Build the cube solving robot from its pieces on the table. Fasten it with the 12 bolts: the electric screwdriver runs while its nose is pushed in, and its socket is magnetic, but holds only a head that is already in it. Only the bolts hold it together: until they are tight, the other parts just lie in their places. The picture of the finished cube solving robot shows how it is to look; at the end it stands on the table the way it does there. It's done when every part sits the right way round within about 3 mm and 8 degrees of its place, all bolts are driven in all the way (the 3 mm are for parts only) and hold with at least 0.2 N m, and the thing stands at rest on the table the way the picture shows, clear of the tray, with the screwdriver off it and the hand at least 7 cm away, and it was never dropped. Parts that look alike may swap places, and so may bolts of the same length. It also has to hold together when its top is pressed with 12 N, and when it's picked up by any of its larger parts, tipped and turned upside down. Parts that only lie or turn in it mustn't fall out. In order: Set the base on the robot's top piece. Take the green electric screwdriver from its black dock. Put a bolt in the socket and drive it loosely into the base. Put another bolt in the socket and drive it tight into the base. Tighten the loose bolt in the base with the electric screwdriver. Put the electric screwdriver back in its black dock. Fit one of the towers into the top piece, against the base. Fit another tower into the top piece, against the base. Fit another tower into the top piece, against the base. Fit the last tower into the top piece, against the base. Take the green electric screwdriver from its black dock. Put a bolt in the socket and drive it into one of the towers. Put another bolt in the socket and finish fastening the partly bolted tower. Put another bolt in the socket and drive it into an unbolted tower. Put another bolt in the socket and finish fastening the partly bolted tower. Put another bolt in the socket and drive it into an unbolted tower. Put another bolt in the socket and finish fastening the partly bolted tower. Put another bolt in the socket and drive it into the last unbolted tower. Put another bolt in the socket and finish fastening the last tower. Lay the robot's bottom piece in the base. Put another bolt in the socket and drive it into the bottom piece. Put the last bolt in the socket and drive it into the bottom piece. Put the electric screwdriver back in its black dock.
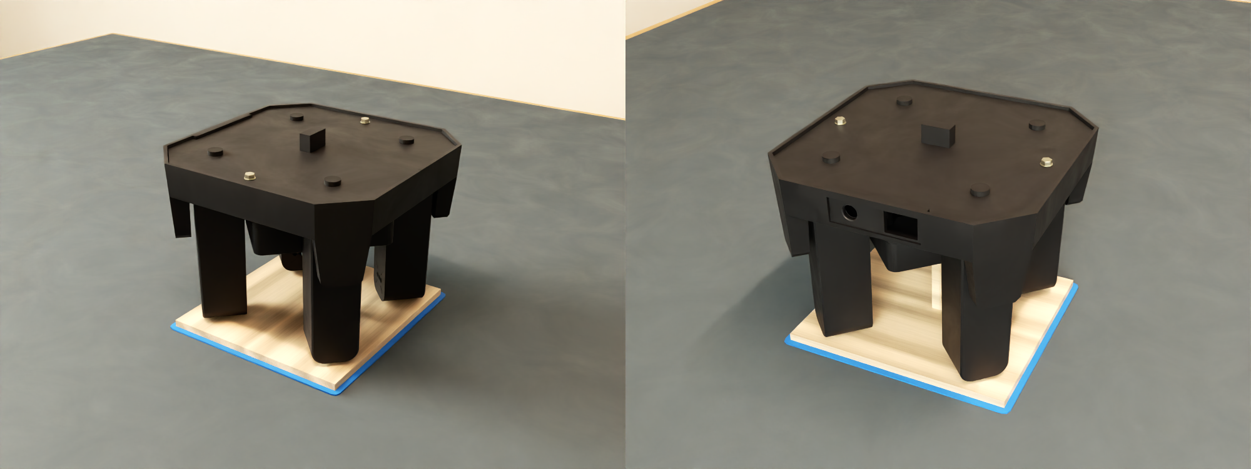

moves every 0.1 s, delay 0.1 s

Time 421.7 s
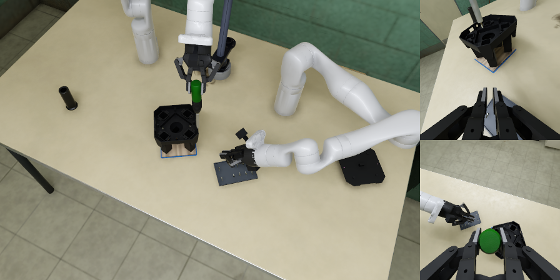C559 R491711430493586450401501517030e434636518 L517780407434567534566530569010e646718396

R480504546500505500500 L512511500478514484500
R479508543500505501500 L512511500479515483500
R480515537501504501500 L512511500481516482500e455449495
R485518531501503500500 L511511500482517482503
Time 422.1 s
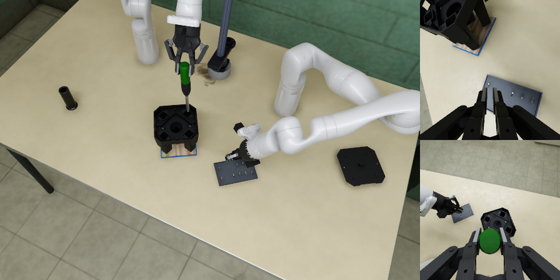C559 R482714449489586450403501523030e432631539 L522785407460589521586529542010e631695394

R490519521 L511512500483517481500
R495516511 L510512500484517481500
R497512504 L510514500487516483495
R499507502 L509518501490514485500
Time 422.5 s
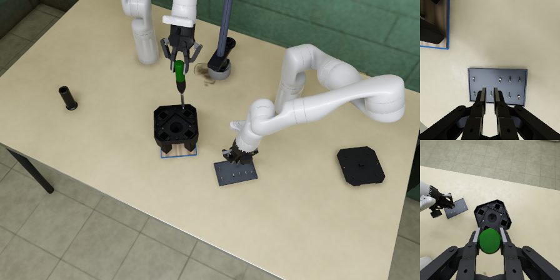C559 R479722455488586451403501525030e433630544 L527790407488599506599511513013e607680392

R500503500 L507519500493509489500e463499492
R500501500 L504517501496505494500
L503513501499502497500
L500508501
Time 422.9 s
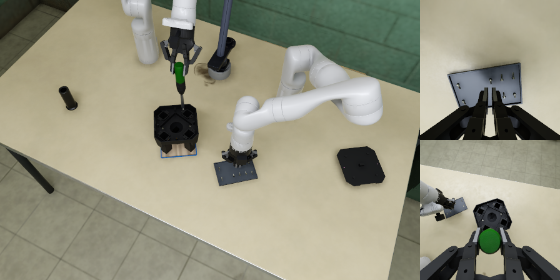C559 R479723455488587451403501525030e432630544 L529798407499600500600500503006e596681389

R500499500 L501504499
L500502500
hold
hold
hold
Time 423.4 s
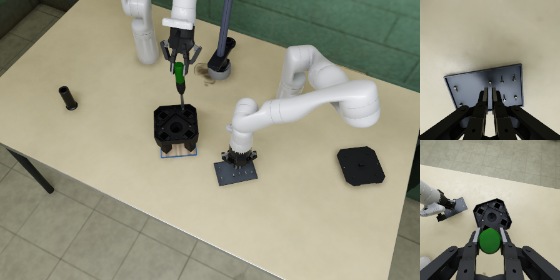C559 R479723455488586451403501525030e432630544 L529799407500600500600500504006e596682389

hold
hold
hold
hold
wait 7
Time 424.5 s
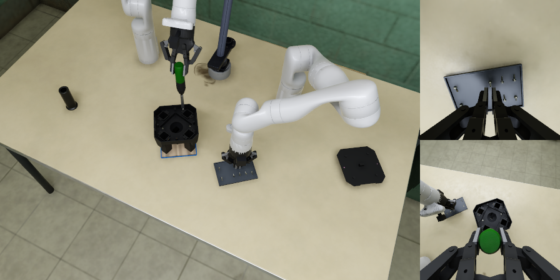C559 R479723455488586451403501525030e432630544 L529799407500600500600500504006e596682389

hold
hold
hold
hold
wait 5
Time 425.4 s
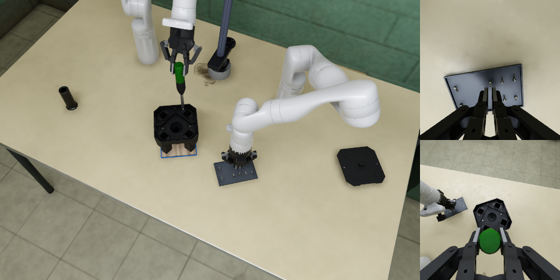C559 R479723455488586451403501525030e432630544 L529799407500600500600500504006e596682389

hold
hold
hold
hold
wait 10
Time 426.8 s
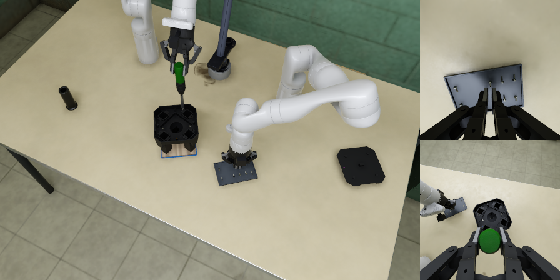C559 R479723455488586451403501525030e432630544 L529799407500600500600500504006e596682389

hold
hold
hold
hold
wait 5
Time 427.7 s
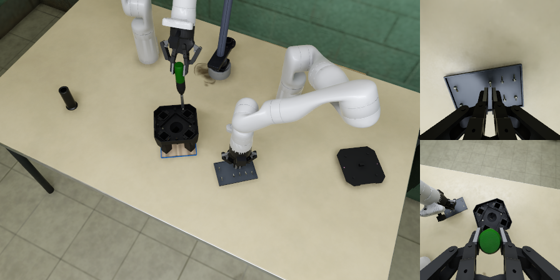C559 R479723455488586451403501525030e432630544 L529799407500600500600500504006e596682389

hold
hold
hold
hold
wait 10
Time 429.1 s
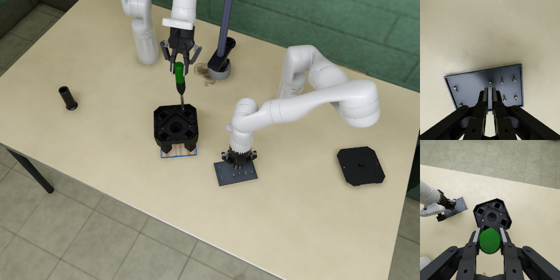C559 R479723455488586451403501525030e432630544 L529799407500600500600500504006e596682389

hold
hold
hold
hold
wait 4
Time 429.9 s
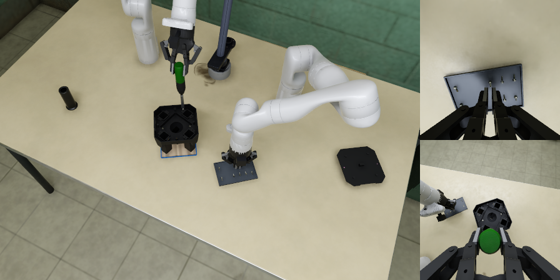C559 R479723455488586451403501525030e432630544 L529799407500600500600500504006e596682389

hold
hold
hold
hold
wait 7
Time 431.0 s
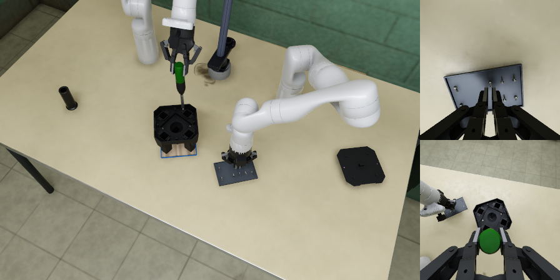C559 R479723455488586451403501525030e432630544 L529799407500600500600500504006e596682389

hold
L501501500500498500500
R500500500 L501503500500495500500
R500500499 L502504500500494500500
R500501499 L501504500
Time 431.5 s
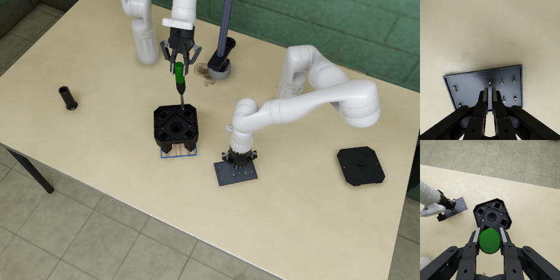C559 R479723455488586451403501525030e432630544 L529800407500600500600500508006e595682389

R500502500 L500505500
R500504501 L500506500
R500504500 L500505500
R500502500 L500504500
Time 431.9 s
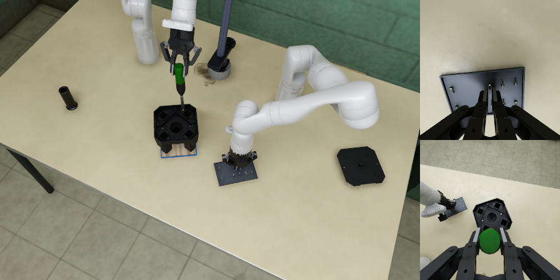C559 R479725455488586451403501525030e432630543 L530802407500600500600500510006e595683388

L500503500
R499502500
hold
hold
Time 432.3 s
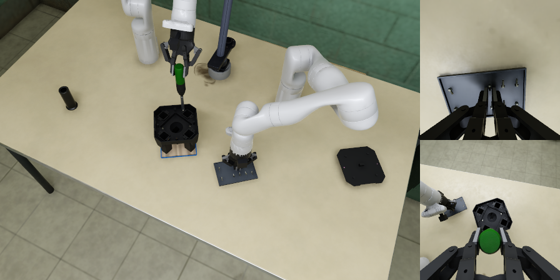C559 R479725454489586451403501525030e432630543 L529802407500600500600500510006e594683388

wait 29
R500501500
R500500500
hold
R500500499
hold
hold
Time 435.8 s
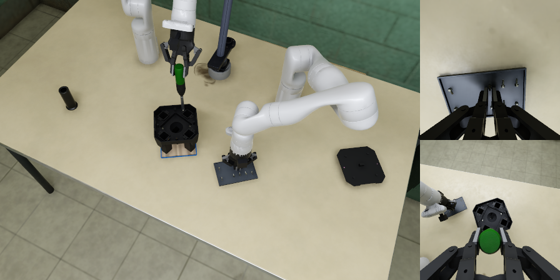C559 R479725454488587451403501525030e432631543 L529802407500600500600500510006e594683388

R500500499
hold
hold
hold
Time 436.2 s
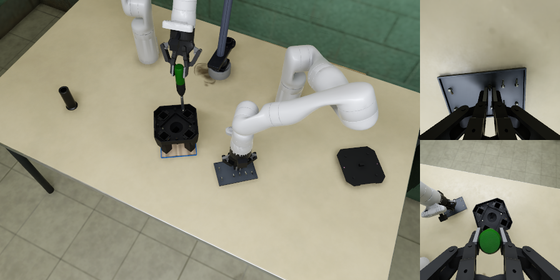C559 R479725454488587452403501525030e432631542 L529802407500600500600500510006e594683388

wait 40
R500499499
hold
R500500499
R501500499
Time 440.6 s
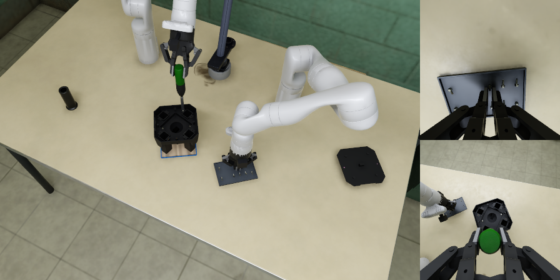C559 R479725454488587451403501525030e432631542 L529802407500600500600500510006e594683388

R501500499
R501500500
R500501501
hold
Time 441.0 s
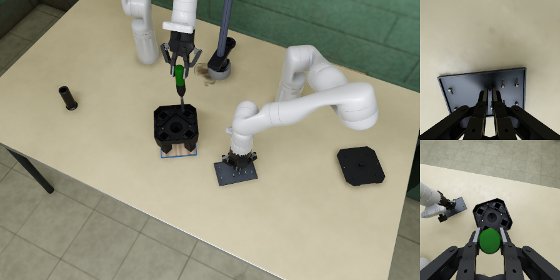C559 R479725454488587452403501525030e432631542 L529802407500600500600500510006e594683388

hold
hold
hold
Re503500504
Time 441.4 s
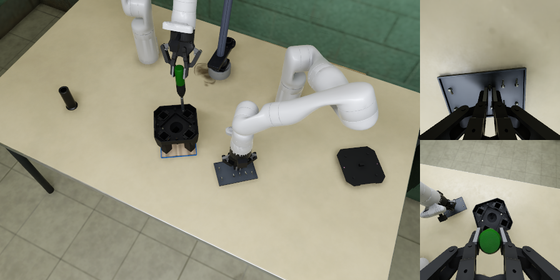C559 R479726454488587451403501525030e432631542 L529802407500600500600500510006e594683388

R500499500499500500500
hold
hold
hold
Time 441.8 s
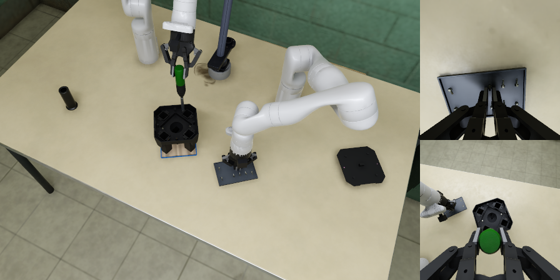C559 R479726454488586451403501525030e433630543 L529802407500600500600500510006e594683388

hold
hold
hold
hold
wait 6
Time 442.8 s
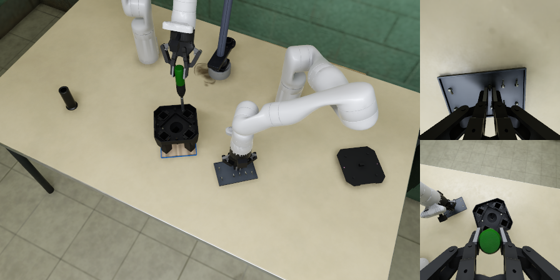C559 R479726454488586451403501525030e433630543 L529802407500600500600500510006e594683388

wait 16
R500500500
R500503500
R500505500499500500500
R500506499
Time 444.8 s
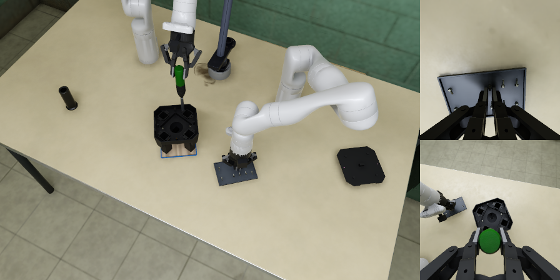C559 R479726454488586451403501525030e433631542 L529802407500600500600500510006e594683388

R500507500
R500506500
hold
hold
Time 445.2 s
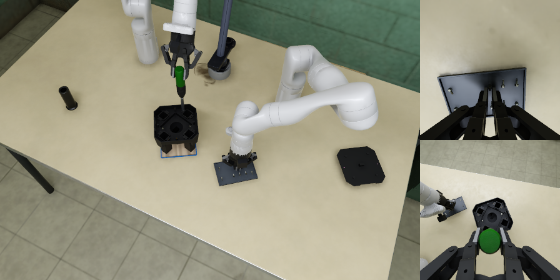C559 R479727454488586451403501525030e433631541 L529802407500600500600500510006e594683388

R499505500
R499506500
hold
hold
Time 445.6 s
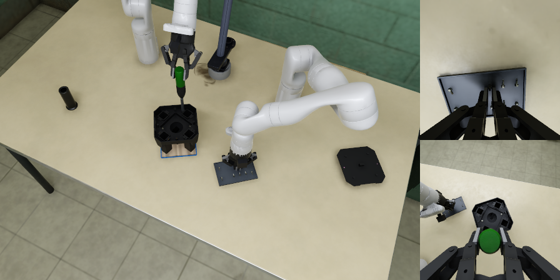C559 R479727454488587451403501525030e433631541 L529802407500600500600500510006e594683388

R499506500
hold
hold
R499507500
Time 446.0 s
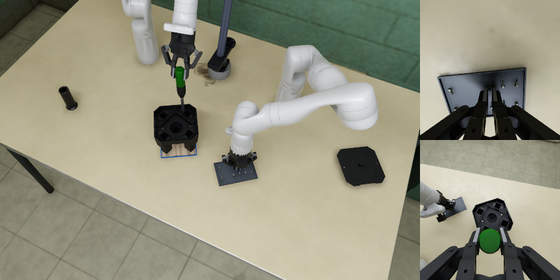C559 R479727454488586450403501525030e433631541 L529802407500600500600500510006e594683388

hold
hold
hold
R500507500
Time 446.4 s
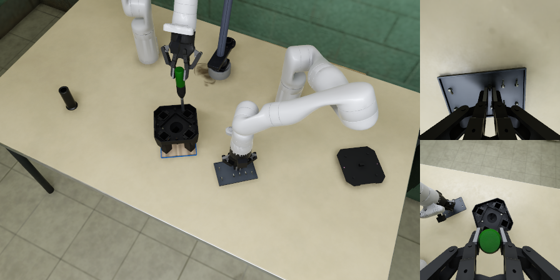C559 R479728454488586451403501525030e433631541 L529802407500600500600500510006e594683388

hold
hold
hold
hold
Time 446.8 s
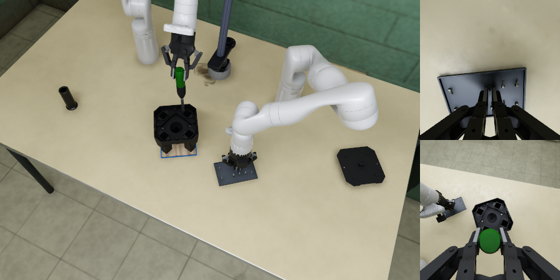C559 R479728454488586451403500525030e433631541 L529802407500600500600500510006e594683388

hold
hold
hold
hold
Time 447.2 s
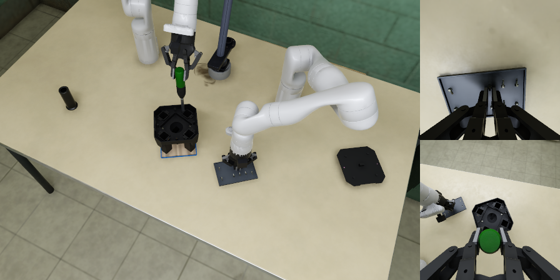C559 R479728454488586451403500525030e433631541 L529802407500600500600500510006e594683388

hold
hold
R500506500
hold
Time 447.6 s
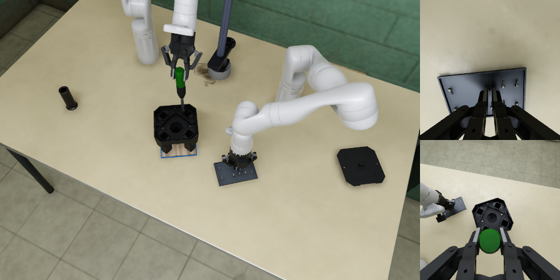C559 R479728454488586451403501525030e433631541 L529802407500600500600500510006e594683388

R500507501
hold
hold
R499506500
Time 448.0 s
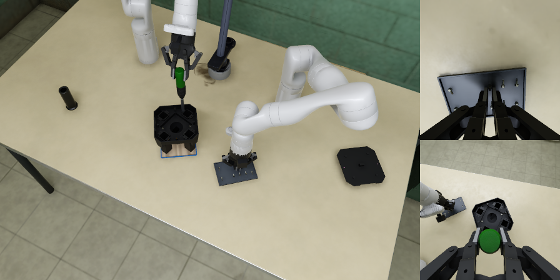C559 R479728454488586450403500525030e433631541 L529802407500600500600500510006e594683388

hold
hold
hold
R500507501
